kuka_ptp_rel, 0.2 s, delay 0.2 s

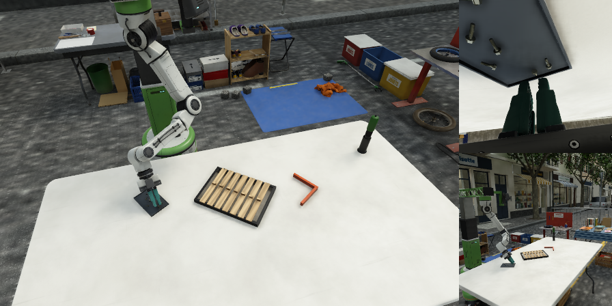R joints -63 32 107 100 5 -72 -67, 789 -71 35, 62 16 -77, -26 97 0, 10. Torso joints 560. Base. Camera 1609 83 1032, -71 16 -68, 24 97 -3

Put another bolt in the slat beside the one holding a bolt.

PTP_REL {A1 0.10, A2 -0.71, A3 -0.34, A4 -0.65, A5 1.13, A6 -0.06, A7 -0.97}
